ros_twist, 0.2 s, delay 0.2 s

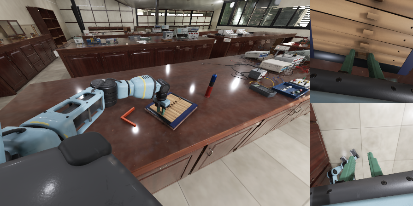R 300 -440 161, 0 0 -100, -34 -94 0, 31. L 632 348 39, 0 0 -100, -12 -99 0, 31. Base. Head 38 39. Camera 188 53 545, 62 48 -62, 62 -79 0

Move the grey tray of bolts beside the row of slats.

right_twist: {linear: {x: 0.000, y: 0.000, z: 0.000}, angular: {x: 0.00, y: 0.00, z: 0.00}}
right_gripper: {position: 0.031}
left_twist: {linear: {x: -0.001, y: 0.001, z: 0.080}, angular: {x: 0.00, y: 0.00, z: 0.00}}
left_gripper: {position: 0.031}
cmd_vel: {linear: {x: 0.000, y: 0.000}, angular: {z: 0.00}}
head: {pan: 0.00, tilt: 0.00}
